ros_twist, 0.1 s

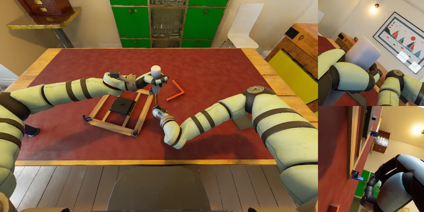R 468 -16 67, 82 -26 -51, 39 91 17, 0, tips 15 34 90, 16 44 91, 6 38 53. L 423 -30 278, -61 -79 3, -79 61 -8, 0, tips 30 -55 85, 16 -29 60, 5 -29 60. Base. Head 0 46. Camera 170 0 540, 55 0 -84, 0 -100 0

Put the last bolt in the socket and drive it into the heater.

right_twist: {linear: {x: -0.043, y: 0.022, z: 0.020}, angular: {x: -0.51, y: -0.78, z: 0.39}}
right_gripper: {position: 0.000}
right_thumb: {thumb_x: 0.000, thumb_y: 0.000, thumb_z: 0.000}
right_index: {index_x: 0.000, index_y: 0.000, index_z: 0.000}
right_middle: {middle_x: 0.000, middle_y: 0.000, middle_z: 0.000}
left_twist: {linear: {x: -0.001, y: 0.003, z: -0.033}, angular: {x: 0.00, y: 0.00, z: 0.00}}
left_gripper: {position: 0.000}
left_thumb: {thumb_x: 0.000, thumb_y: 0.000, thumb_z: 0.000}
left_index: {index_x: 0.000, index_y: 0.000, index_z: 0.000}
left_middle: {middle_x: 0.000, middle_y: 0.000, middle_z: 0.000}
cmd_vel: {linear: {x: 0.000, y: 0.000}, angular: {z: 0.00}}
head: {pan: 0.00, tilt: 0.00}
